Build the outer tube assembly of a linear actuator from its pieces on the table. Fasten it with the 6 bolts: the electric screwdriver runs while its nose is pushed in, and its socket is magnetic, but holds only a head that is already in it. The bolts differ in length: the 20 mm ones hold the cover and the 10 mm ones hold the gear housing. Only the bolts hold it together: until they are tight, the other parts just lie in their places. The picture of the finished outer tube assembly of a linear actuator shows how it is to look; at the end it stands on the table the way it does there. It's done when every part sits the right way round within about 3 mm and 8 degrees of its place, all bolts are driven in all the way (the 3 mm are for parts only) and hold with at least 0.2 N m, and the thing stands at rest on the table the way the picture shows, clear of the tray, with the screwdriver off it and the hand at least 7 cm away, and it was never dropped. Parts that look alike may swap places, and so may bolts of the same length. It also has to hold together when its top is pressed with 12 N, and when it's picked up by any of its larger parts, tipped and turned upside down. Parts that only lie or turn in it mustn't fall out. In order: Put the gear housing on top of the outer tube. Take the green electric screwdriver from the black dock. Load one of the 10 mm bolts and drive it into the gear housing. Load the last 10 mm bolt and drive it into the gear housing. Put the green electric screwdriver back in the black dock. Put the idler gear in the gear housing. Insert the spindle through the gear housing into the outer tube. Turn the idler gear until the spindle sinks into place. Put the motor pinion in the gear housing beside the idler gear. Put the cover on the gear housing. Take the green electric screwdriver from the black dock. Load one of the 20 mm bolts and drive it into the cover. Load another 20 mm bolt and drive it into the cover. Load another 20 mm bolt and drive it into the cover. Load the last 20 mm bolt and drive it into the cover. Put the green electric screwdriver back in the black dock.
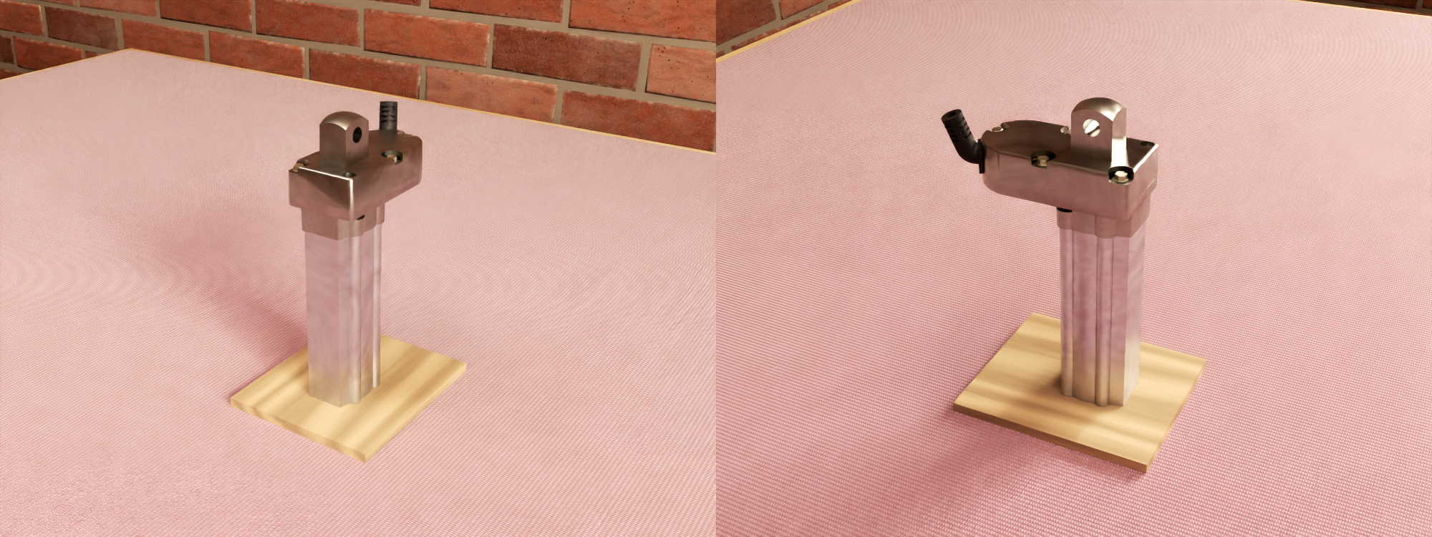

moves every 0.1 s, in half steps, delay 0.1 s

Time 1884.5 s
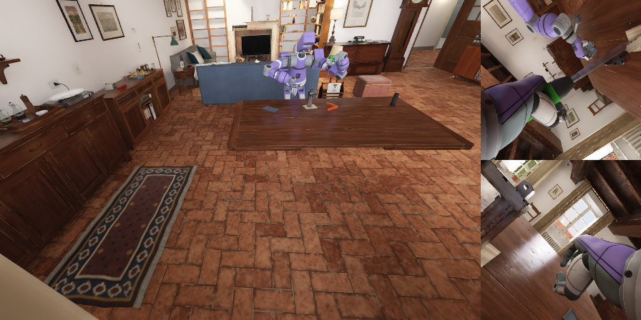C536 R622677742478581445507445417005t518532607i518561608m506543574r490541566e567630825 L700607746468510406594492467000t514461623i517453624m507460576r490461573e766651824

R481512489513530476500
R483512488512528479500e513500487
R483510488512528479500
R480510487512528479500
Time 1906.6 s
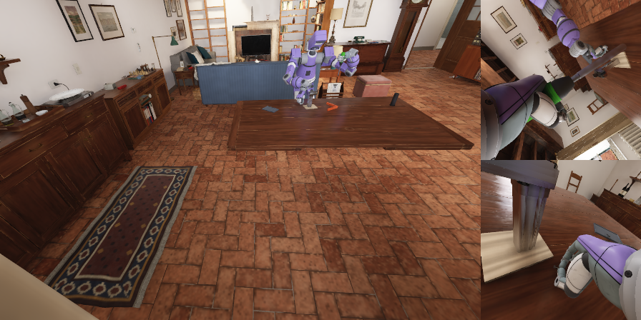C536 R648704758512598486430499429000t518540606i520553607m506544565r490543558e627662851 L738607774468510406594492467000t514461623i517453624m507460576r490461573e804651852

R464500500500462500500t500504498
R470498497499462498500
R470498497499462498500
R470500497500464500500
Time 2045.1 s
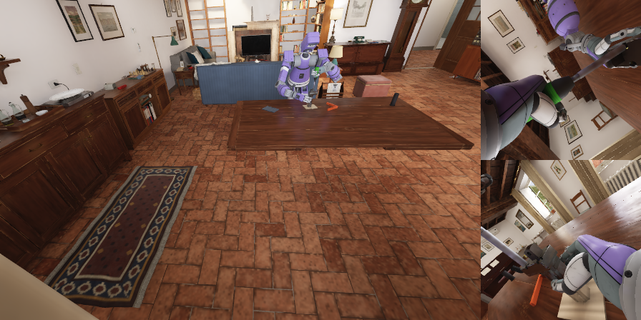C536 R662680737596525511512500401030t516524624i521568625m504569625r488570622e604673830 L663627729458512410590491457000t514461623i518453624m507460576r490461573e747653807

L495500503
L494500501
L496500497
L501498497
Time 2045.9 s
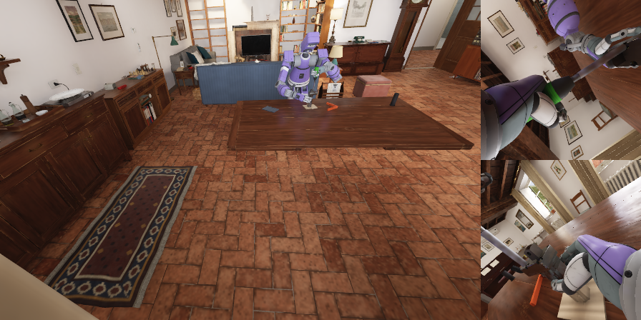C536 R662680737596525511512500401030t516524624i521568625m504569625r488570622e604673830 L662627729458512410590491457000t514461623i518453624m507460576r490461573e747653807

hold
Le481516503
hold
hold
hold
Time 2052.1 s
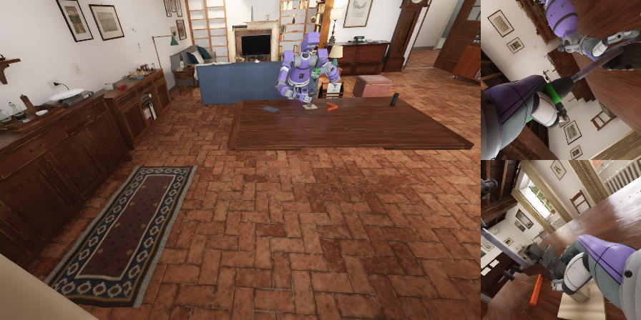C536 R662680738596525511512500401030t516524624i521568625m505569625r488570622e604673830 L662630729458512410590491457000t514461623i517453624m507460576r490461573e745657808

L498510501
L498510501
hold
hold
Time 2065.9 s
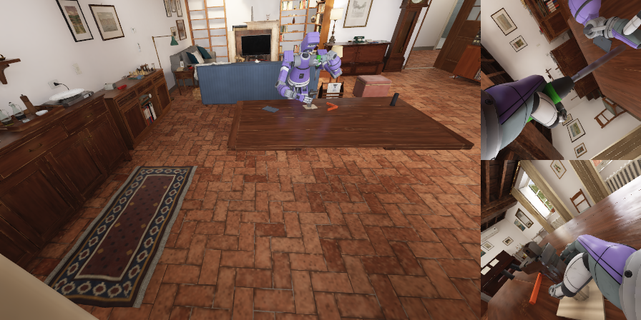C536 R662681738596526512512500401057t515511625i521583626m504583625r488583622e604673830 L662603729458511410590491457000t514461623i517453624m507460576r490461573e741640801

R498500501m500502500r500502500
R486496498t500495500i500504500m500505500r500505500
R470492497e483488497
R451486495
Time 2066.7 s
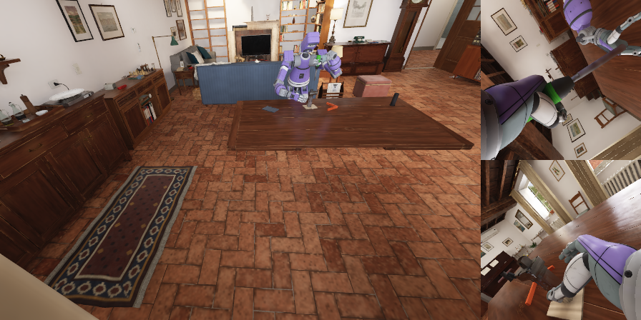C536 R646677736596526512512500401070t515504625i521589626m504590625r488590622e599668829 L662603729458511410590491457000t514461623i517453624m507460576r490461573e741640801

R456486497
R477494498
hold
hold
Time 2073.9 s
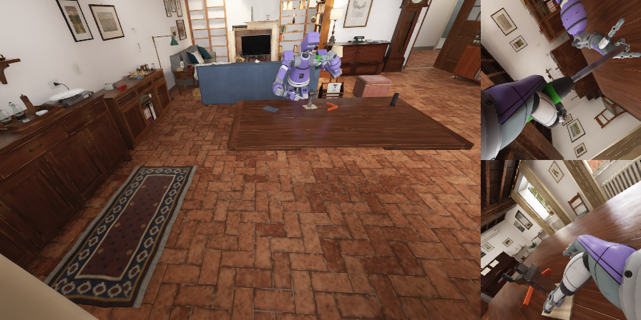C536 R638675735596526512512500401072t515488623i515605624m506544575r490540566e596664827 L662603729458511410590491457000t514461623i518453624m507460576r490461573e741640801

R494502505495494507500t500511501i500489501
R487504509490488512500t500514500i500485499
R482506513488484517500t500511498i500488496
R479506517486480522500t500509493i500490489
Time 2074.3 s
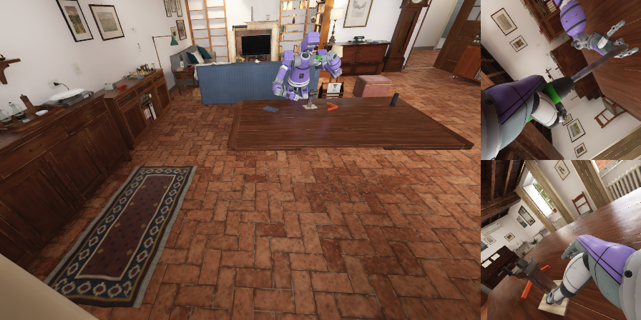C536 R636676737593532516518496402051t515501624i515591625m506544575r490540566e596663826 L662603729458511410590491457000t514461623i518453624m507460576r490461573e741640801

R478506520483478524500t500510487i500489484
R477506520483478524500t501511485i501489487
R477506520483478524500t501510488i501490493
R477508520484478526500t501512494i501490498
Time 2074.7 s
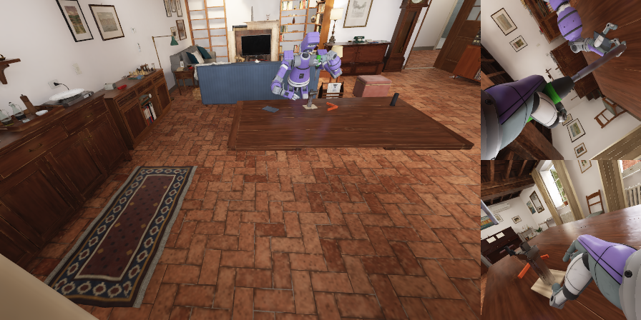C536 R631678741583550525534489407031t516514610i516576608m506544575r490540566e594657823 L662603729458511410590491457000t514461623i518453624m507460576r490461573e741640801

R478506520484478526500i502489500
R478508520483478524500t501511499i501490500
R479506521483478524500t501507500i501495500
R479508521485478523500t501505500i500497500
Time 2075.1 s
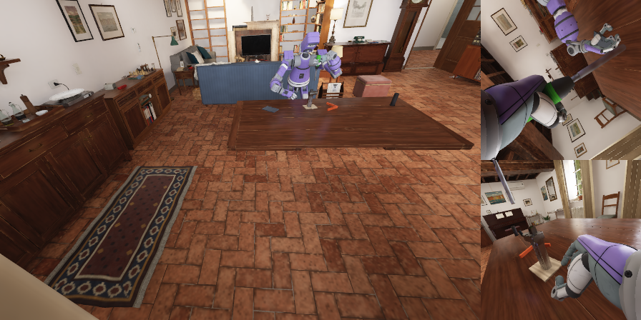C536 R626680745570566529549486414014t517525606i518565608m506544574r490540566e592653822 L662603729458511410590491457000t514461623i518453624m507460576r490461573e741640801

R479508521485478523500
R479508521483478524500t500500498i501492497m500500498r500500499
R480508523483476524500t501509495i503486493m500500497r500500497
R478508522484478526500t502516492i504482489m500500497
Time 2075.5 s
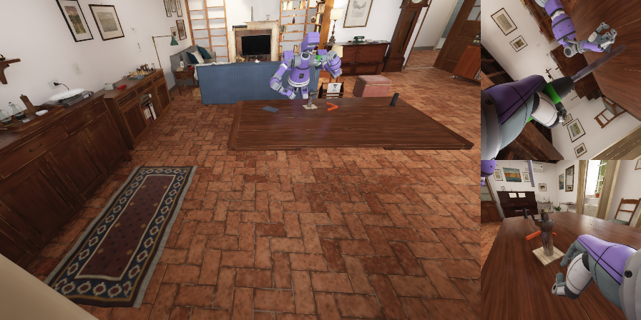C536 R620683750549582530567486427006t518530606i518559607m506544573r490540565e590652823 L662603729458511410590491457000t514461623i518453624m507460576r490461573e741640801

R478508524484478526500t500496502i499506503m500499500r501500500
R480510523483478524500t499495503m500500502r500500503e475494517
R480508523485478523500
R480508523485478523500t500499501m500500502
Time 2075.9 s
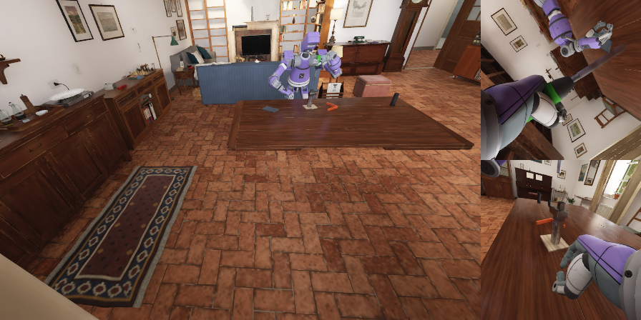C536 R615685755529592525580491441004t518532605i519560607m506543573r490540565e585651826 L662603729458511410590491457000t514461623i518453624m507460576r490461573e741640801

R482508522486480520500t500500501m500500501
R485508519488484517500
R489506514491488513500
R495502507495492507500
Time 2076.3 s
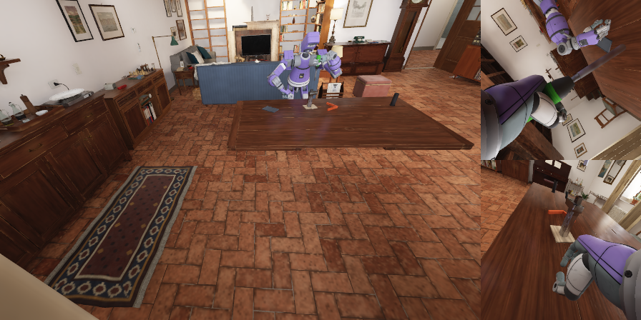C536 R610687759512598518588498453005t518532606i518562608m506543574r490540566e581651830 L662603729458511410590491457000t514461623i518453624m507460576r490461573e741640801

hold
hold
hold
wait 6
B503496500
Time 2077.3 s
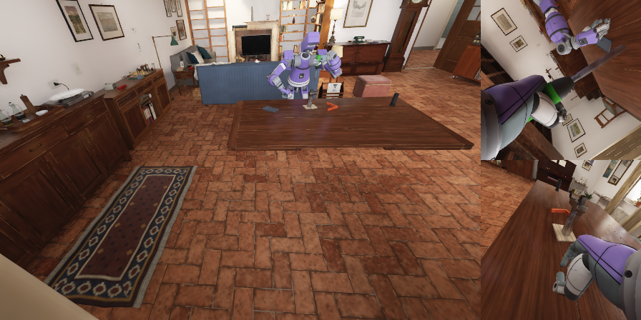C536 R610687759509598517589499455005t518532606i518562608m506543574r490540566e580651831 L662603729458511410590491457000t514461623i518453624m507460576r490461573e741640801

Lt509474488 B508490500
B513483500
B517477500
B521472500
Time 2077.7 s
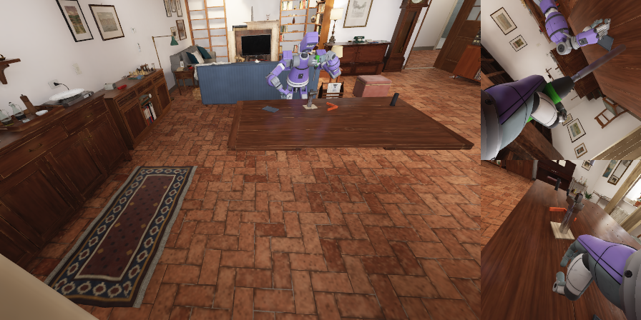C536 R605687756509598517589499455005t518532606i518562608m506543574r490540566e576651828 L657603726458511410590491457000t514461623i518453624m507460576r490461573e737640799

B523469500
B525466500
B527464500
B527465500
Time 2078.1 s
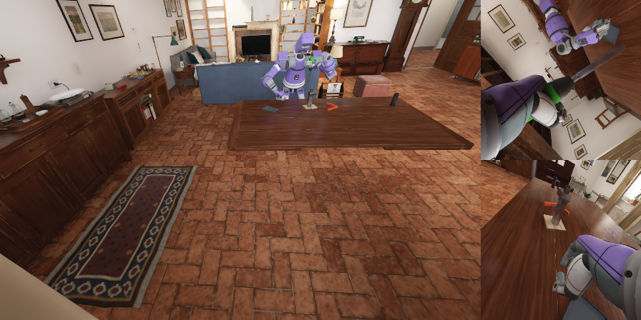C536 R590687747509598517589499455005t518532606i518562608m506543574r490540566e562651820 L642603717458511410590491457000t514461623i518453624m507460576r490461573e724640790

B526466500
B524469500
B522471500
B517476499
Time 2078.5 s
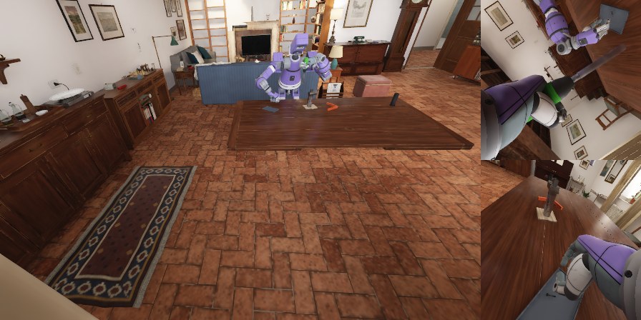C536 R576687738509598517589499455005t518532606i518562608m506543574r490540566e546651810 L629603708458511410590491457000t514461623i518453624m507460576r490461573e708640780

B514481500
B510487500
hold
hold
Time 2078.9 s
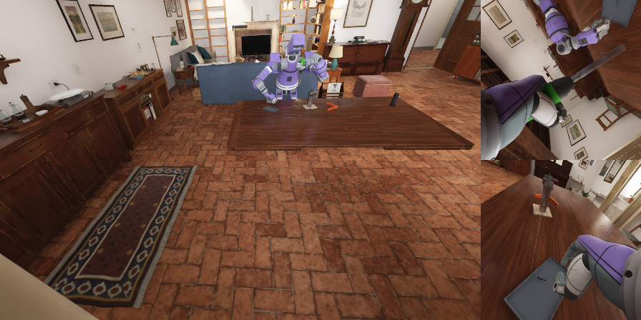C536 R567687732510598517589499455005t518532606i518562608m506543574r490540566e537651804 L619603702458511410590491457000t514461623i518453624m507460576r490461573e699640774

hold
hold
hold
hold
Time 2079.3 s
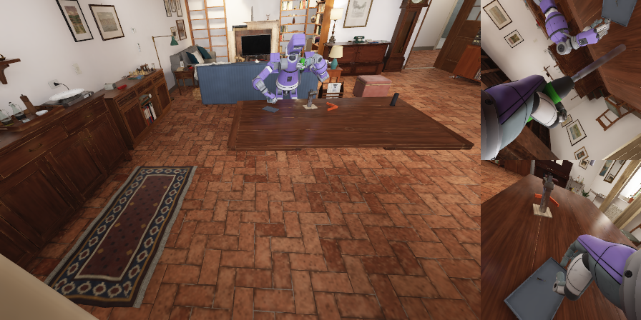C536 R567687733509598517589499455005t518532606i518562608m506543574r490540566e537651804 L619603702458511410590491457000t514461623i518453624m507460576r490461573e699640774

hold
hold
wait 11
R499508503
R498526505
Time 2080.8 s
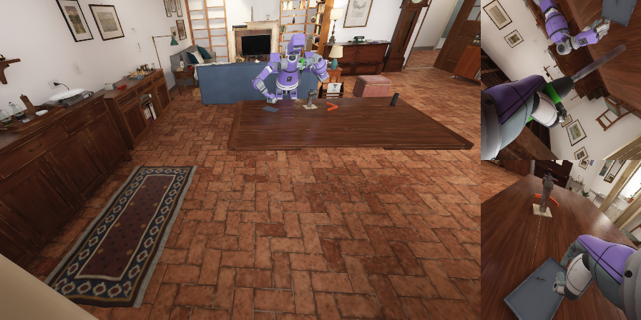C536 R567687732509598517589499455005t518532606i518562608m506543574r490540566e537651804 L619603702458511410590491457000t514461623i518453624m507460576r490461573e699640774

R499540507
R498546510
R500538509
R500518504
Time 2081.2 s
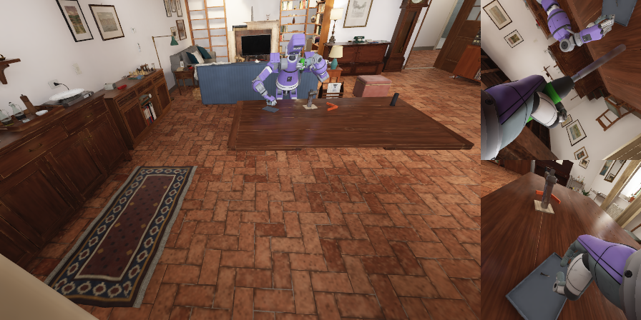C536 R567695734509598517589499455005t518532606i518562608m506543574r490540566e537655806 L619603702458511410590491457000t514461623i518453624m507460576r490461573e699640774

hold
R500500500
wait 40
Li505524487
hold
hold
Li505525486
hold
hold
R500502504
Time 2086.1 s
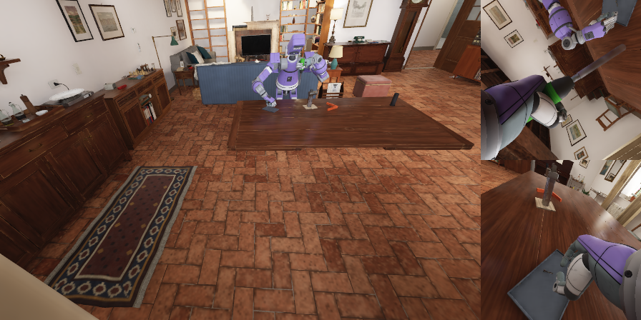C536 R567697734509598517589499455005t518532606i518562608m506543574r490540566e537656807 L619603702458511410590491457000t514461623i518453624m507460576r490461573e699640774

R504508512
R508516521
R511524526
R510528524
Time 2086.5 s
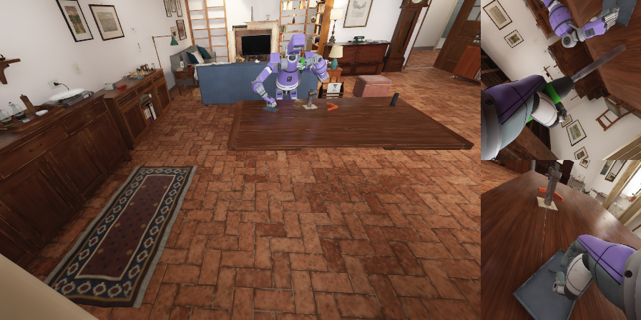C536 R568699737509598517589499455005t518532606i518562608m506543574r490540566e536657809 L619603702458511410590491457000t514461623i518453624m507460576r490461573e699640774

R504524513499500498500
R502516504
R500508500
hold
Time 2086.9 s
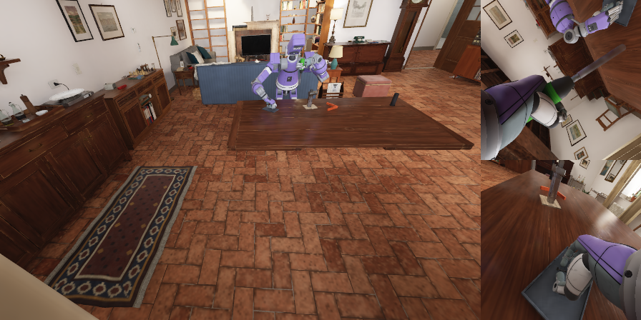C536 R569704740510598516589498455005t518532606i518562608m506543574r490540566e535660813 L619603702458511410590491457000t514461623i518453624m507460576r490461573e699640774

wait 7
Li505525486
R500502500
R500504500
R501506502
hold
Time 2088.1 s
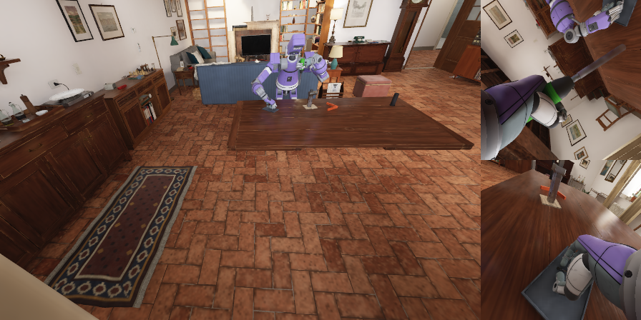C536 R569704740510598516589498455005t518532606i518562608m506543574r490540566e535660812 L619603702458511410590491457000t514461623i517453624m507460576r490461573e699640774

R500506500
R500504500
Rt500502501i500497500
Rt500501500i500498499r500500499
Rt500504499i500496498m500500498r500500497
Rt500504498i500496498m500500497
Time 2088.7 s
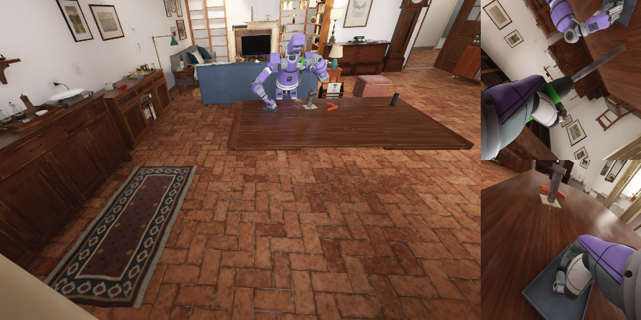C536 R569705740510598516589498455003t518534606i518560607m506543574r490540566e535660812 L619603702458511410590491457000t514461623i517453624m507460576r490461573e699640774

Rm500500497r500500497
R500500500m500500497r500500497
Rt500502500i500499500m500500497r500500497
Ri500499500m500500497r500500497
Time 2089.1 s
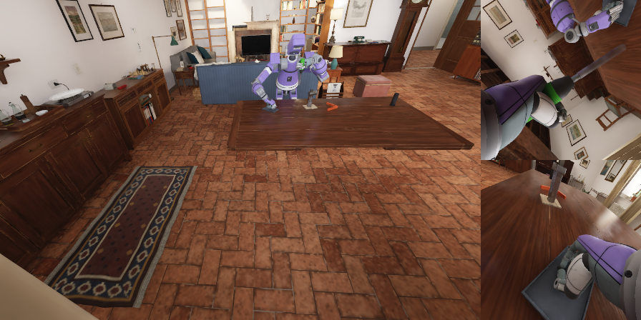C536 R569705740510598517589499455000t518538604i519557606m506543570r490540562e536660812 L619603702458511410590491457000t514461623i517453624m507460576r490461573e699640774

Ri500498500m500500497r500501497
Rt500502500m500500497r500501497
Rt500498502i500502502m500500499r501500500
Rm500500506r500498507
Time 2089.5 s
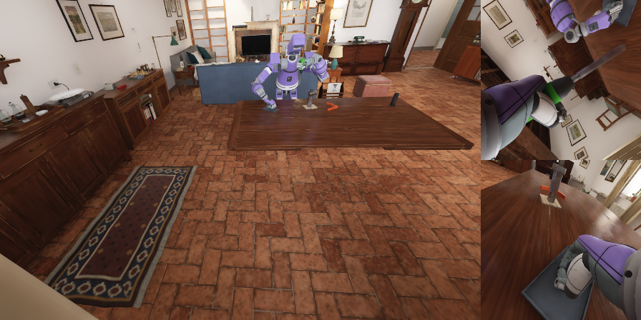C536 R569705740510598517589498455000t518539604i519555606m506543566r490541558e536660812 L619603702458511410590491457000t514461623i517453624m507460576r490461573e699640774

Rr500498507
Rt499498501i499502501m500500503r500500506
Rt499498501m500500502
Rt499503501i500496501m500500503
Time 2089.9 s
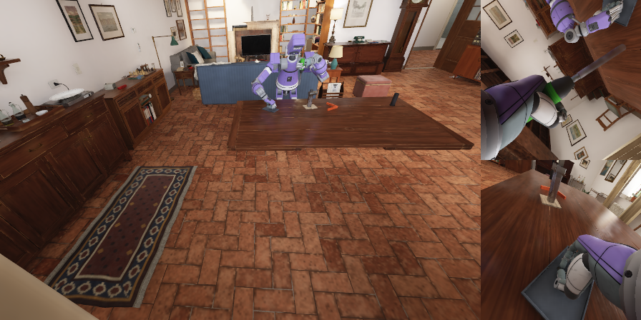C536 R569705740510598516589498455000t518537606i519557608m506543571r490540566e535660812 L619603702458511410590491457000t514461623i517453624m507460576r490461573e699640774

hold
Rt500504501i501495500
Rt500504500i500496499
Rt500501499i500498499m500501499r500500499
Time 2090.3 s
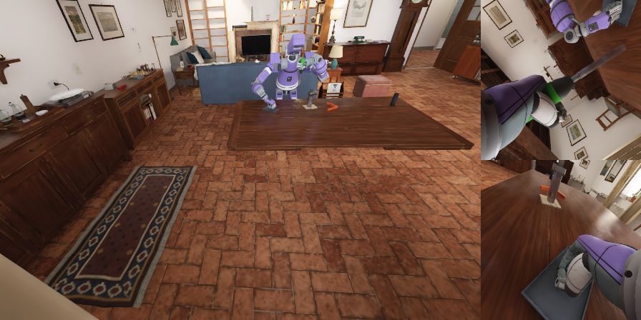C536 R569704740510598516589498455000t517540607i519554608m506543574r490540566e535660812 L619603702458511410590491457000t514461623i517453624m507460576r490461573e699640774

R500502500t501502497i501496497m500500497r500500497
hold
R500500500t501503499i501496498m500500497r500500497
Rt500504499m500500497r500500497
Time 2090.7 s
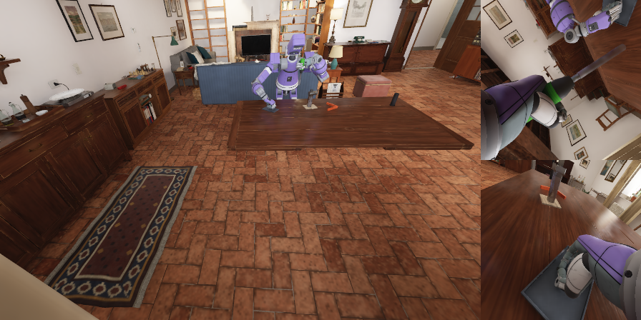C536 R569705740510598517589499455000t518540605i519553607m506543572r490540564e536660812 L619603702458511410590491457000t514461623i517453624m507460576r490461573e699640774

Rm500500497r500500497
Rm500500497r500500497
Rm500500497r500500497e509514500
Rm500500497
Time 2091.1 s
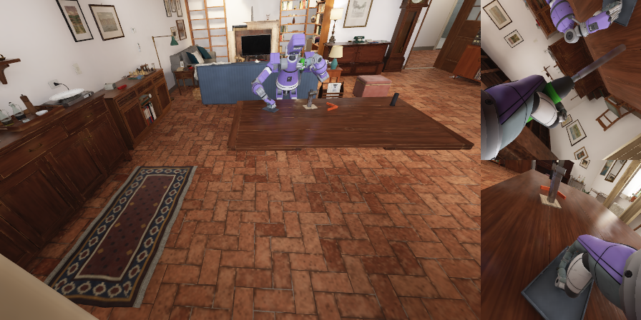C536 R569704740510598516589499455000t517541606i519553608m507543568r490540560e535660812 L619603702458511410590491457000t514461623i517453624m507460576r490461573e699640774

Rm500500497r500501498
Rm500501498
Rr499502499
hold
hold
hold
Rr500500501
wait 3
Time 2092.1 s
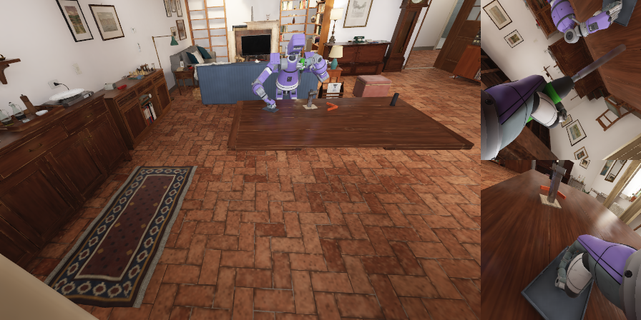C536 R569704740510598516589498455000t517541606i519553608m507544565r489542558e537662812 L619603702458511410590491457000t514461623i517453624m507460576r490461573e699640774

hold
Rt501503498
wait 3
Rr500500499
Rm500500499
hold
hold
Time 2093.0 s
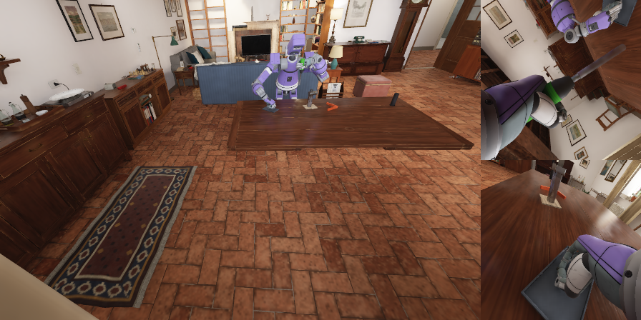C536 R569704740510598516589498455000t518540606i519553608m507544564r489542557e537662812 L619603702458511410590491457000t514461623i517453624m507460576r490461573e699640774

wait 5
R501496502 L497500504
R500480500 L488502512502498499500
R500460500 L476504528502494499500
R502434499501502497500 L461506544502490499500
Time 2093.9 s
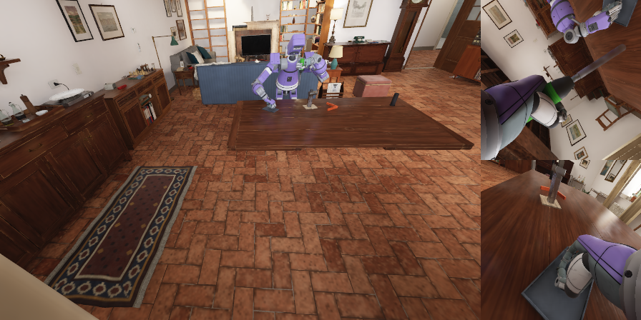C536 R569704740510598517589499455000t518540606i519553608m507544564r489542557e536662812 L619603702458511410590491457000t514461623i517453624m507460576r490461573e699640774

R505420497503506492500 L452512553502490499500
R515430495507514483500 L452522553502490499500
R523450493510520475500t500504498 L460534545502490499500
R528468493513522471500 L477538525
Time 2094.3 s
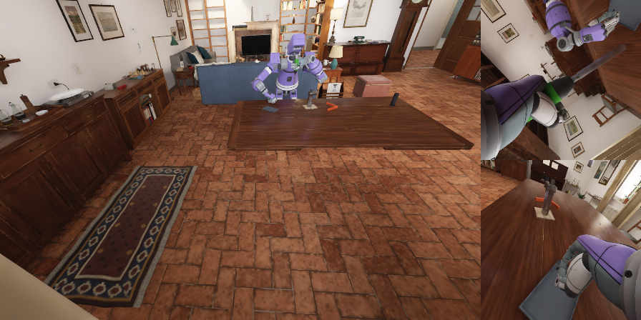C536 R571688739517597518586494450000t518540606i519553608m507544564r489542557e535658811 L609606713465512407593491464000t514461623i517453624m507460576r490461573e696644775

R528476493512522470500 L491534509
R528480493512524470500 L501520502
R526480494512524470500t501504498
R526480494512522470500
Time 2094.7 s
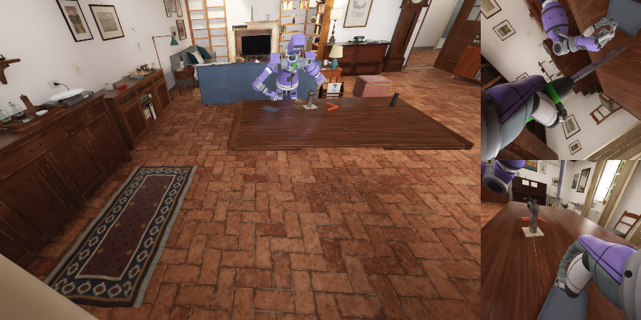C536 R577682738540589522574482436000t518540606i519553608m507544564r489542557e536661812 L607613716468512406594491466000t514461623i517453624m507460576r490461573e695649776

R527480491510522471500
R528482493511522472500
R529482495512524470500
R527482496512524470500
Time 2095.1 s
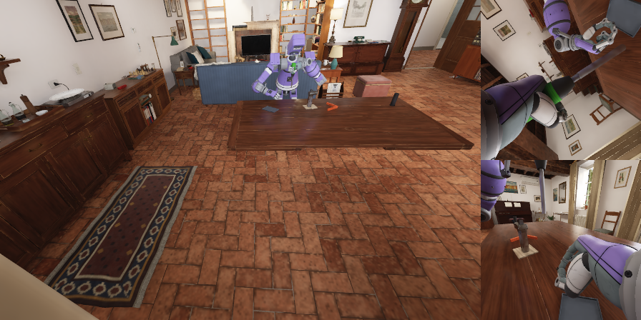C536 R584677736561576520558474423000t518540606i519553608m507544564r489542557e537665815 L607613716467512406594491466000t514461623i517453624m507460576r490461573e695649776

R527480496511522472500e503520523 Lt508475489
R529482495510522471500
R529482495512524470500
R529484495512524470500
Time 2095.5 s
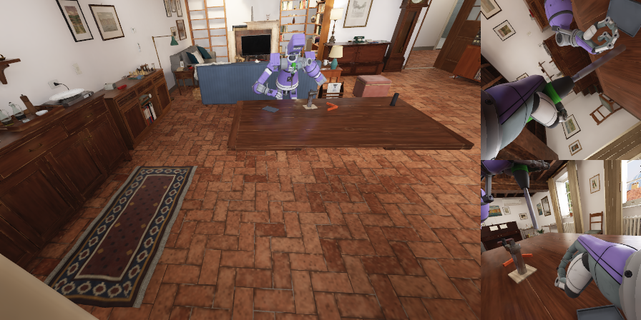C536 R591672735579560514538471412000t518540606i519553608m507544564r489542557e538670820 L607613716467512406594491466000t514461623i517453624m507460576r490461573e695649776

R530482494510522471500
R531482496510522471500
R531482496511524472500
R531482496513524471500
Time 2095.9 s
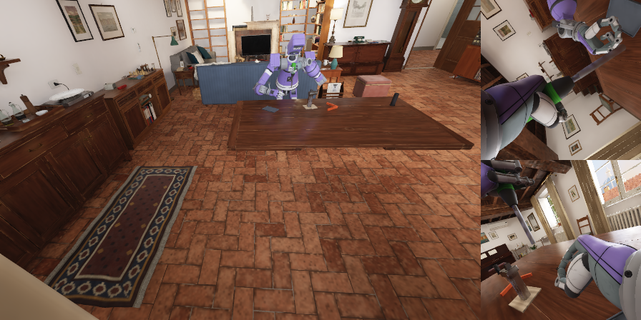C536 R598668733591540504516473405000t518540606i519553608m507544564r489542557e541676825 L607613716467512406594491466000t514461623i517453624m507460576r490461573e695649776

R530482497512522470500
R531482496510522471500
R531482496511524472500
R531482496513524471500
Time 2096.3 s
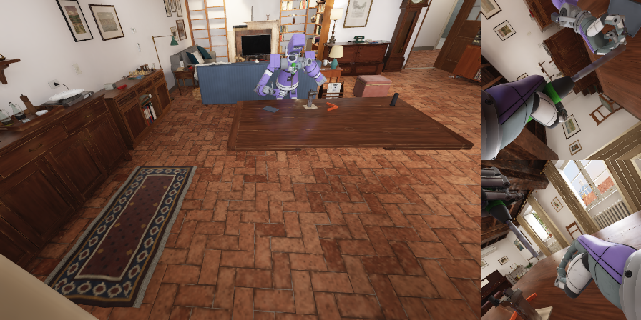C536 R604663732597520490494481402000t518540606i519553608m507544564r489542557e544681830 L607613716467512406594491466000t514461623i517453624m507460576r490461573e695649776

R532482497512522470500
R532482497510522471500
R530484498510520475500
R523486497508516480500
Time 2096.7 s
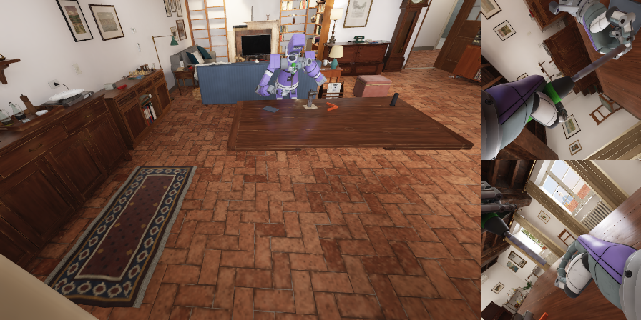C536 R611659730597501475475492403000t518540606i519553608m507544564r489542557e548685833 L607613716467512406594491466000t514461623i517453624m507460576r490461573e695649776

R514492497506512486500
R506496499503506492500
hold
hold
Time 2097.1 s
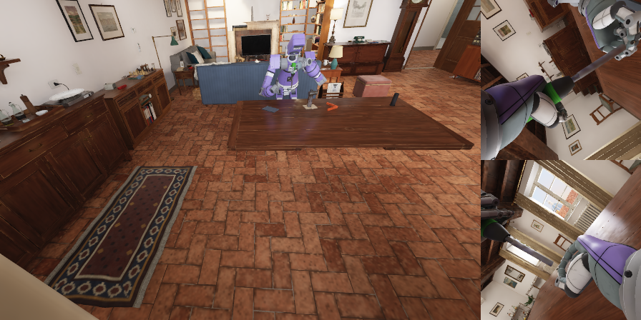C536 R615656730594492466466500406000t518541606i519553608m507544564r489542557e558691835 L607613716467512406594491466000t514461623i517453624m507460576r490461573e695649776

hold
hold
hold
hold
hold
hold
hold
hold
hold
hold
hold
hold
hold
hold
Li505525486
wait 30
R502500499501504497500 L502500499502494499500
R501500502499510494500 L505500497502488499500
